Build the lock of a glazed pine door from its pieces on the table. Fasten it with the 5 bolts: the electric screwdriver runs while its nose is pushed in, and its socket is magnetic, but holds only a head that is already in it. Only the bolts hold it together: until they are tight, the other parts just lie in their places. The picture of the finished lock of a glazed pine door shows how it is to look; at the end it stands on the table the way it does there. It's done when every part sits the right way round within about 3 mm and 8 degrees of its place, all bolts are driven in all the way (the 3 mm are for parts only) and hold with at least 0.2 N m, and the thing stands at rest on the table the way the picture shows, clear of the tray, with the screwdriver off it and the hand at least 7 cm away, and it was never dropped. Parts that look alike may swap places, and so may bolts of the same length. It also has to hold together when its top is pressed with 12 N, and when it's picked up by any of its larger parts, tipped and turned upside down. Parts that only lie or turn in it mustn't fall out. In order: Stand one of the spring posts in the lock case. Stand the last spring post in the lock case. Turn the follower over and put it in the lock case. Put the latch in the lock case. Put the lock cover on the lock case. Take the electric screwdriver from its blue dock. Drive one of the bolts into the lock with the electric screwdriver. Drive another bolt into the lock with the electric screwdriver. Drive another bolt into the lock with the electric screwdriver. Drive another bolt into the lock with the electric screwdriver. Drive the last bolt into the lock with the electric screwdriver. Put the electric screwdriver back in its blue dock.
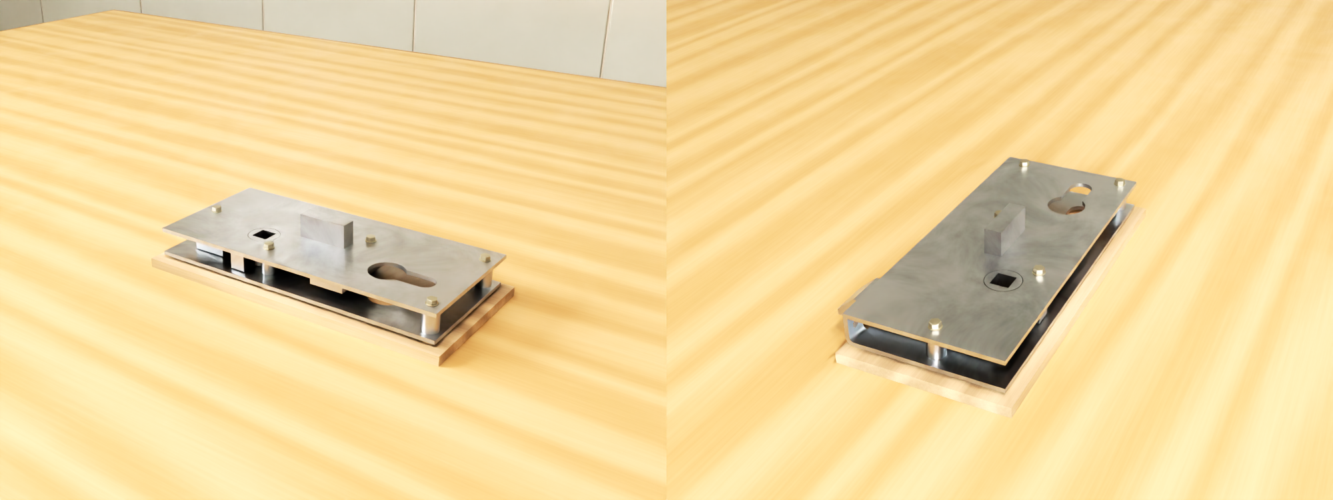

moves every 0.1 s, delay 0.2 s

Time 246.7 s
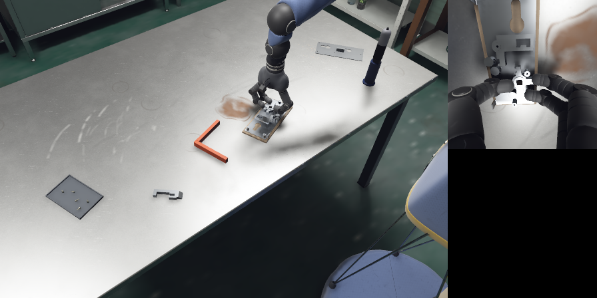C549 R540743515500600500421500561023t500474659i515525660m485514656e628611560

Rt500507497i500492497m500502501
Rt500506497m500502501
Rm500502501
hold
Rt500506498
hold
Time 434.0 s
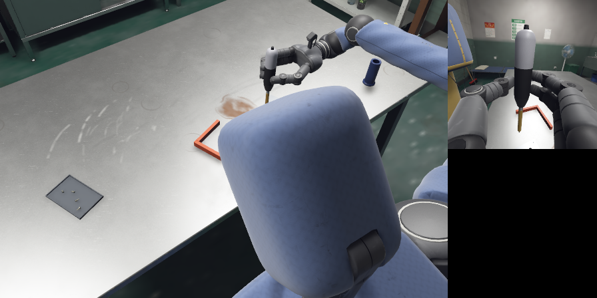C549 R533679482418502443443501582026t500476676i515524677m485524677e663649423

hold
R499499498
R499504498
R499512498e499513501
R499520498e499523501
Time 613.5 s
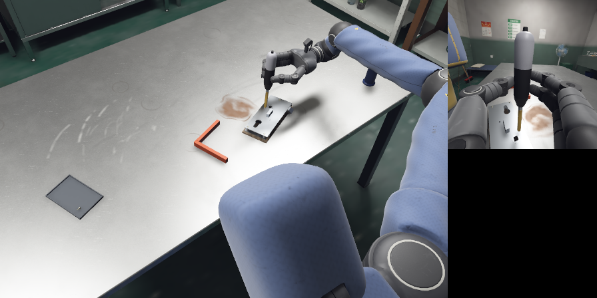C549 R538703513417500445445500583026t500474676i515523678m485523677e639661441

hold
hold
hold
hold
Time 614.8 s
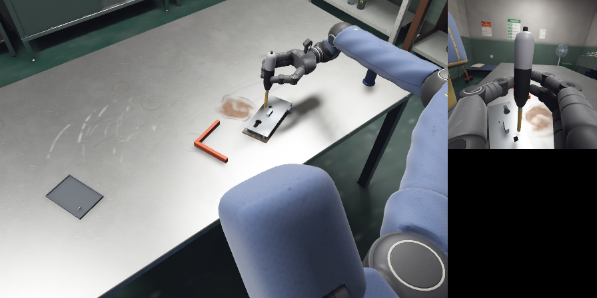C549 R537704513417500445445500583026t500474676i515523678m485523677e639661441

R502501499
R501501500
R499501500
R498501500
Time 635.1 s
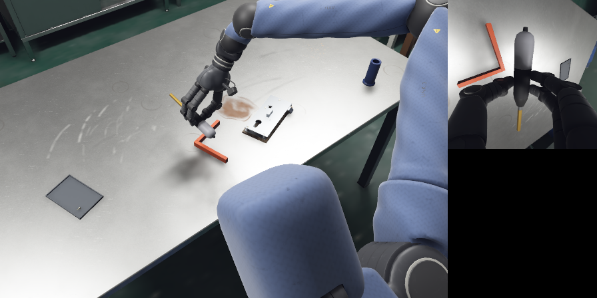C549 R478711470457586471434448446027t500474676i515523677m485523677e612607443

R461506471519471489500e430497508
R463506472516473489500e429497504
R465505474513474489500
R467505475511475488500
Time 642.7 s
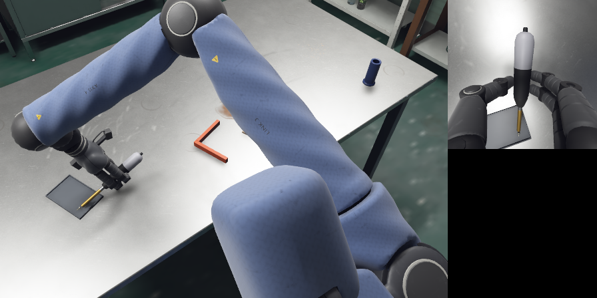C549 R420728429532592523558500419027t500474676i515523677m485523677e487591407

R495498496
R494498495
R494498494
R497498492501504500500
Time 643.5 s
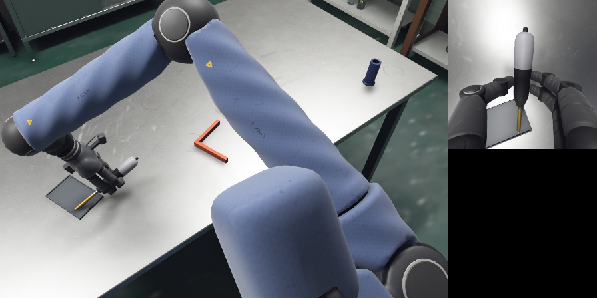C549 R417728425533592522555500416027t500474676i515523677m485523677e484593405

R507499479500520500500e496498496
R504497478500520499500
R502498477499520499500e498505502
R501498478499520500500e498501498
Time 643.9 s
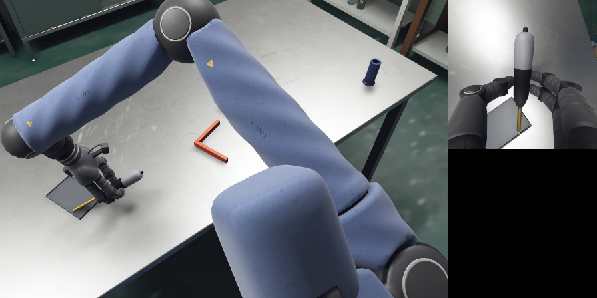C549 R420728416537592512529501404027t500474676i515523677m485523677e484593405

R499497478500520500500
R497498478500519500500
R496499479499519500500i500478492e501509507
R495498483499517500500e499501500
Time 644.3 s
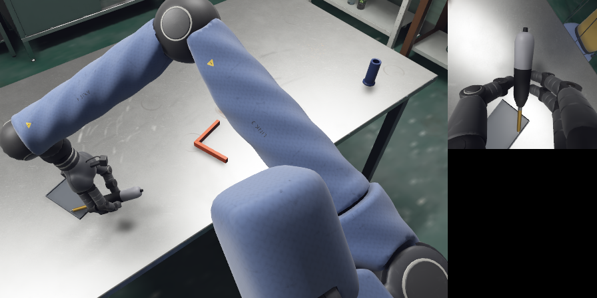C549 R421728407539592500499501400027t500474676i515523677m485523677e484594406

R494497486500513500500
R493497493500507500500i500477491
R493499500
R491499505
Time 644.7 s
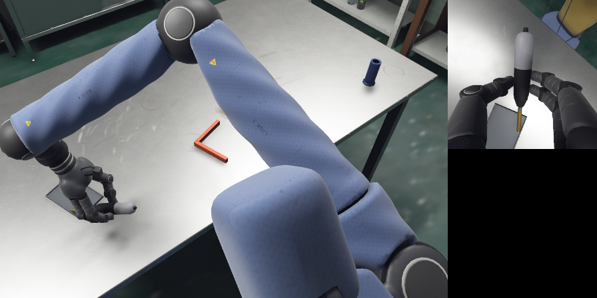C549 R418728399538592491475501403027t500474676i515523678m485523677e485595408

R490498506
R488498507
R486498508500500500500
R485498509e484505487
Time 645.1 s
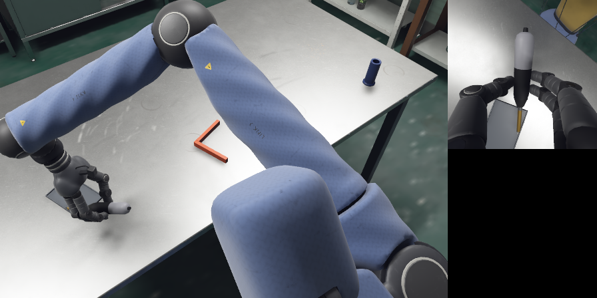C549 R415728400538592489473500404027t500474676i515523678m485523677e482597406

R485498509
R485497509
R485498509
R487498509
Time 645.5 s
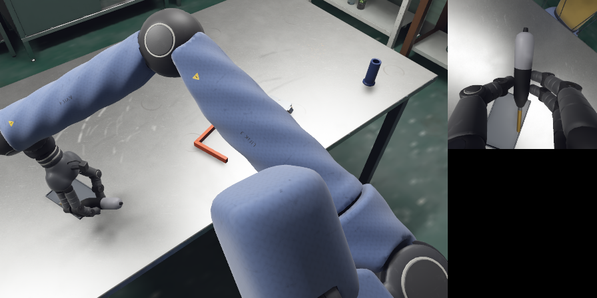C549 R408728405538592489473500404027t500474676i515523678m485523677e477599402

R488498508
R489497507
R490497505
R493498504
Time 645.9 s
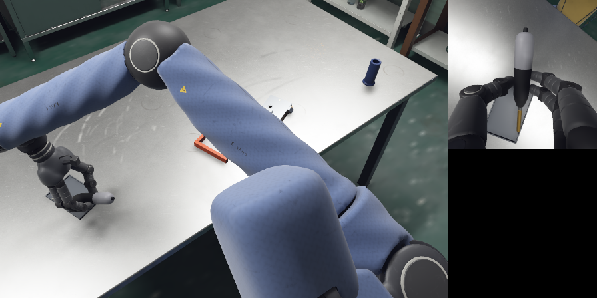C549 R402728409538592489473500404027t500474676i515523678m485523677e471602397

R495498503
R497499502
hold
R500500499
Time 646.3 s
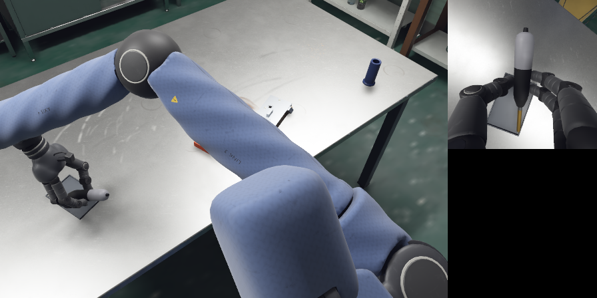C549 R398728411538592489473500404027t500474676i515523678m485523677e467603394

R500499499
R501498500496502501500
R501498501490505503500
R501499502488506504500
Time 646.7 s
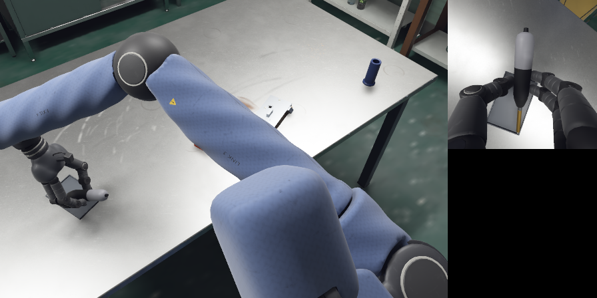C549 R398729411538592489473500404027t500474676i515523678m485523677e467604393

R502498502488506504500
R501497501487505504500
R501498501487506503500
R502499501488506503500
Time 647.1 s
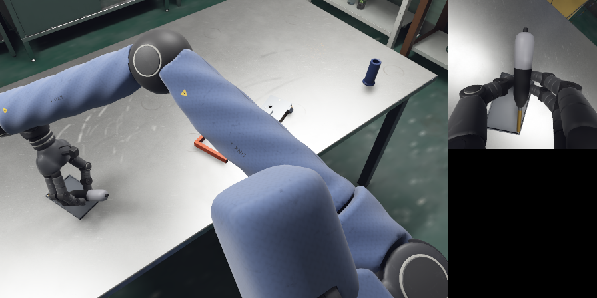C549 R398729412533591475467486407027t500474676i515523678m485523677e472608403

R502499501488506504500
R502499501487506504500
R502499501487506504500
R501499501487506504500
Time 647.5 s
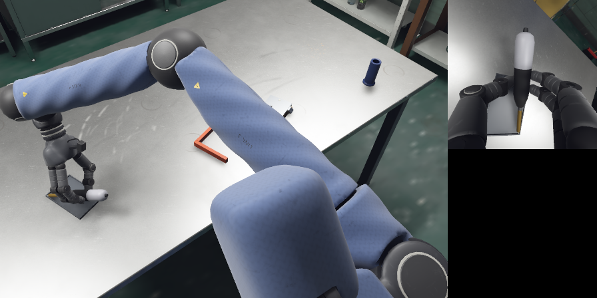C549 R398729412526586456460468414027t500474676i515523678m485523677e479614413

R501499501487506503500
R501500500488505503500
R501500500488505504500
R501500500487506504500
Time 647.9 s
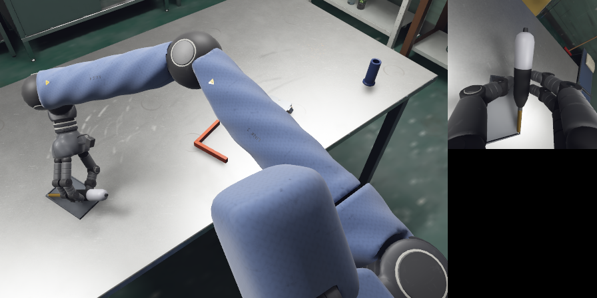C549 R398729412516576436455448427027t500474676i515523678m485523677e485622422

R502500500487506504500
R502500500488506503500t500529487
R501500500488506503500
R501500499487506504500
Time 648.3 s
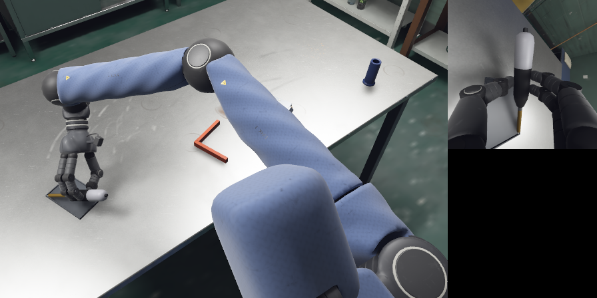C549 R398729413508565424453435440027t500474676i515523678m485523677e493632430

R501500499488506503500e518529515
R502498499492504502500
R503495498i500478491
R506493497e508499505
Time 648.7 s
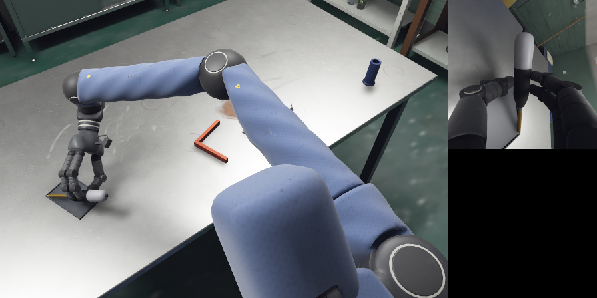C549 R398729413497549413452422459027t500474676i515523678m485523677e501644437

R510493496
R511494497
R510495497
R506497497
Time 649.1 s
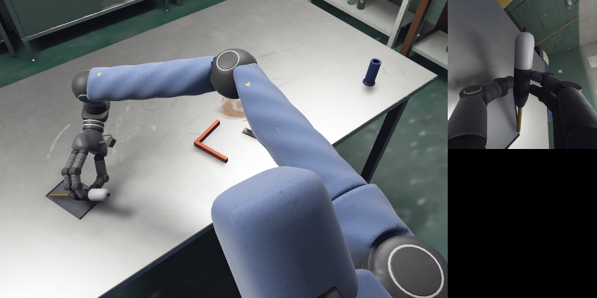C549 R400728412495546412452421461027t500474676i515523678m485523677e507645441

hold
R500498499
hold
hold
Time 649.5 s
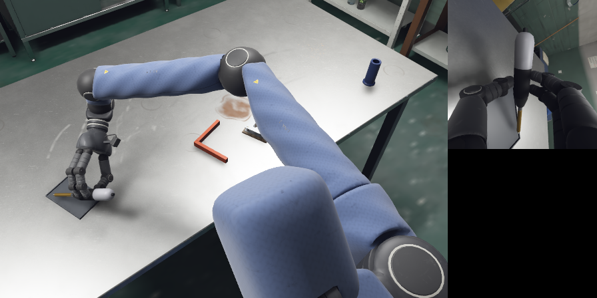C549 R404727412495546411452421461027t500474676i515523678m485523677e511646443

R500498498
hold
hold
hold
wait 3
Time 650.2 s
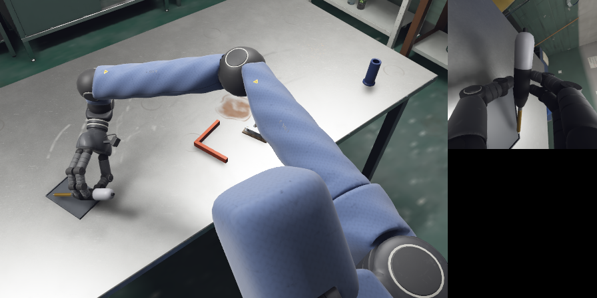C549 R404726412495546411452421461027t500474676i515523678m485523677e511646443

hold
hold
hold
hold
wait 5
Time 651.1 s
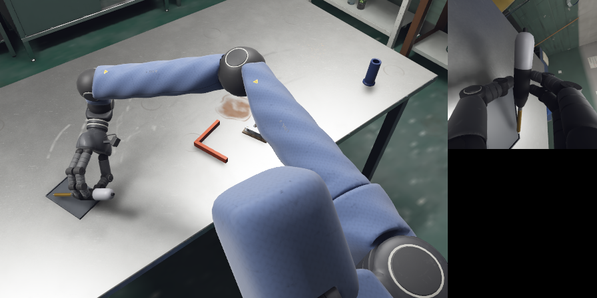C549 R404726412495546411452421461027t500474676i515523678m485523677e511646443

hold
hold
hold
hold
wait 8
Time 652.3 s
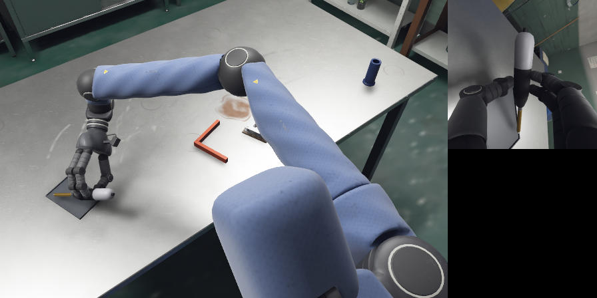C549 R404726412495546411452421461027t500474676i515523678m485523677e511646443

hold
hold
hold
hold
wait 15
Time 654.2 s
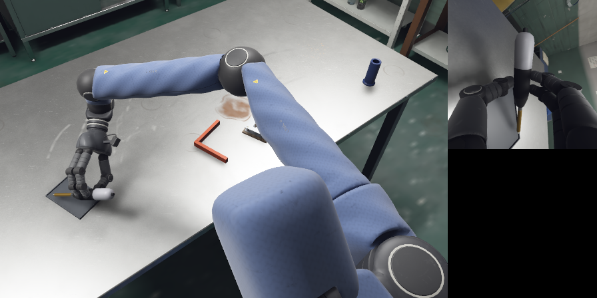C549 R404726412495546411452421461027t500474676i515523678m485523677e511646443

hold
hold
hold
hold
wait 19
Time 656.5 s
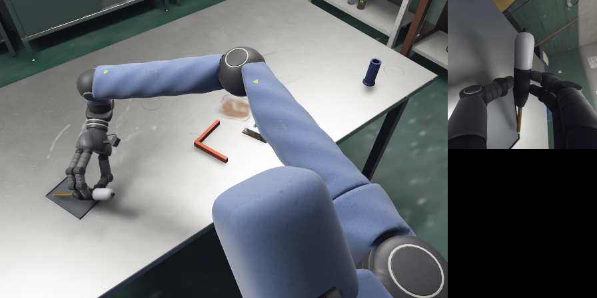C549 R404726412495546411452421461027t500474676i515523678m485523677e511646443

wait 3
R503496500499501499500
R509490504499503499500
R516483509498505498500
R523478512497506496500e535495514
R527474514497508496500
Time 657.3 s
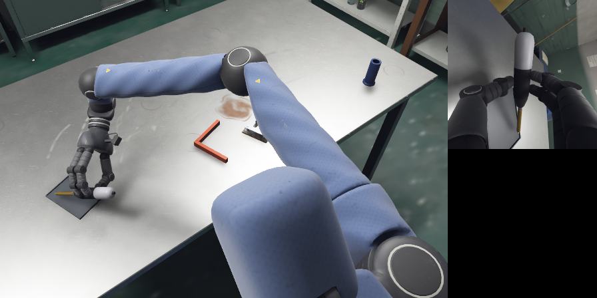C549 R405726412495546411451421463027t500474676i515523678m485523677e514646444

R531469517497509495500
R534467520496510495500e549499514
R534467519495510495500e551496512
R535467519495510495500
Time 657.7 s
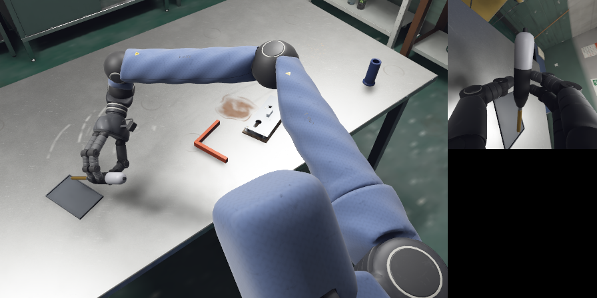C549 R417714420486543411443423472027t500474676i515523678m485523677e534647452

R534469519496510495500
R534470521495510495500
R537475522494510494500
R540482523493511494500e552504501
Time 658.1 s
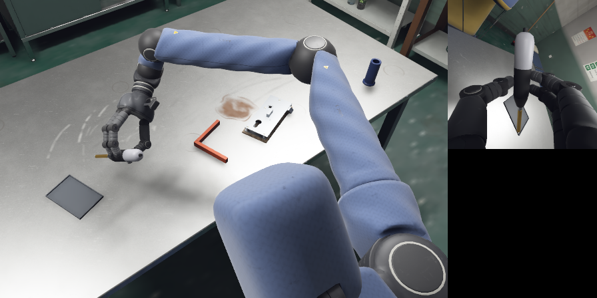C549 R431701429475539411434427486027t500474676i515523678m485523677e558648457

R543488525492511494500
R544493525492511494500
R543496524492511494500
R543494524492511494500
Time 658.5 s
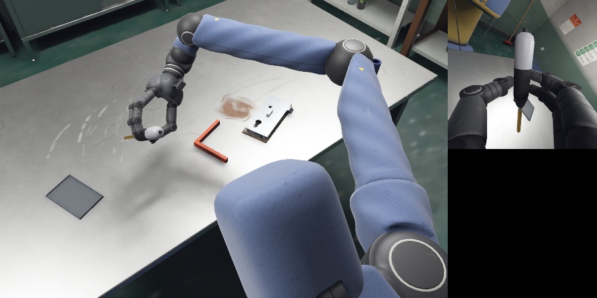C549 R448693440464534413427432504026t500474676i515523678m485523677e581651457

R544495524491511494500e548513491
R543496524491511494500
R543497525491511494500
R543497525490510495500
